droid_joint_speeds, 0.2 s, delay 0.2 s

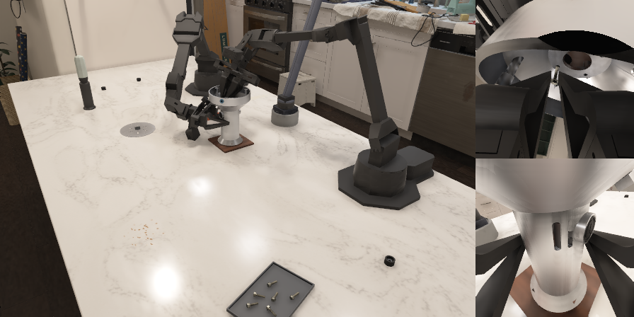R joints 47 44 86 88 80 -128, 262 35 84, -63 76 -13, 77 64 -1, 60. L joints 79 24 77 -38 79 -63, 275 27 154, 60 9 -80, -44 87 -23, 8. Camera 831 974 565, -47 -73 -49, -84 54 0

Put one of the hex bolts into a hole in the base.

[0.00, 0.00, 0.00, 0.00, 0.00, 0.00, 0.15, 0.00, 0.00, 0.02, -0.01, -0.02, 0.00, 0.95]
